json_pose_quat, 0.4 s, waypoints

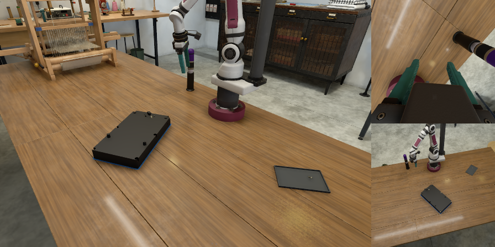R 49 -237 174, -22 -1 -98, -86 -47 20, 56. Camera 803 615 538, -57 -64 -52, -75 66 1
{"arm": {"position": [0.049, -0.237, 0.174], "rotation": [0.062, 0.852, -0.511, -0.092], "gripper": 0.056}}

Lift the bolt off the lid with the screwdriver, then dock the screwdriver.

{"arm": {"position": [-0.021, -0.267, 0.200], "rotation": [0.072, 0.707, -0.703, 0.022]}}
